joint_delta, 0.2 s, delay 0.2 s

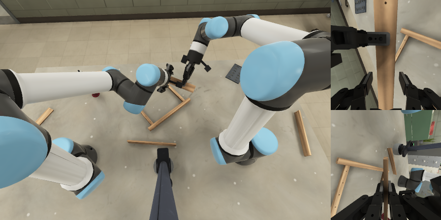R joints 7 11 103 69 61 -64, 383 -127 200, -68 40 -62, -54 31 78, 7. L joints 44 6 124 167 98 -78, 398 -47 204, 53 -31 -79, -69 39 -61, 58. Camera -97 -3 844, 45 -2 -89, -5 -100 0

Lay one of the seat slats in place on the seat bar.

R500500500500500499493 L500502500502500500460
